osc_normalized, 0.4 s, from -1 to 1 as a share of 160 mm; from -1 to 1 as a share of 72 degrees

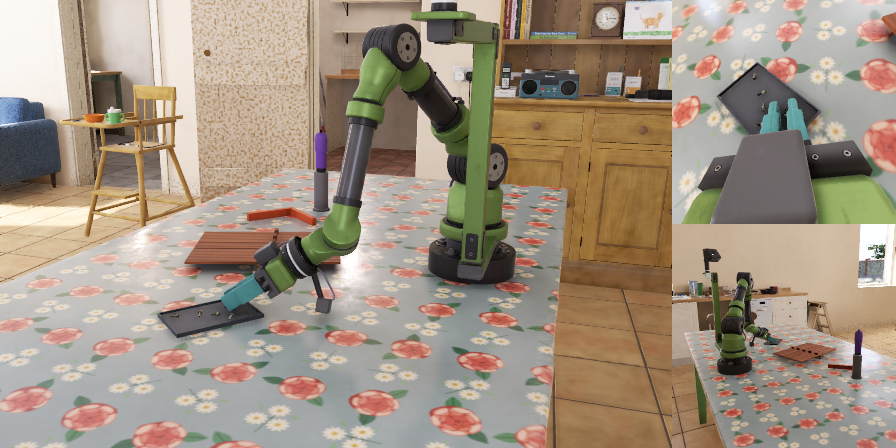R 344 351 21, 81 21 -55, 26 -97 0, 14. Camera -163 1224 426, 33 -90 -27, -94 -35 0

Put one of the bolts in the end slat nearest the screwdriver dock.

[-0.004, -0.002, 0.000, -0.002, 0.000, -0.001, 0.87]
